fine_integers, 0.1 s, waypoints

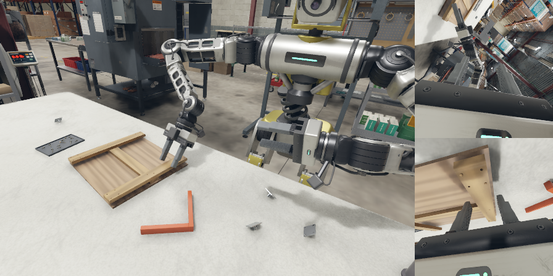R 418 -301 45, 58 -7 -82, 11 99 0, 50. L 392 6 238, 6 -99 -10, 45 -6 89, 56. Base. Camera 861 148 481, -73 -48 -48, -57 82 4
41784,-30098,4453,1403,25204,-481,4967,39232,563,23842,16193,4309,-3041,5643,0,0,0

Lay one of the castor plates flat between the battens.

41788,-30103,6705,1461,25271,-461,4967,39190,3039,21670,18900,2222,-822,5943,-27,19,0
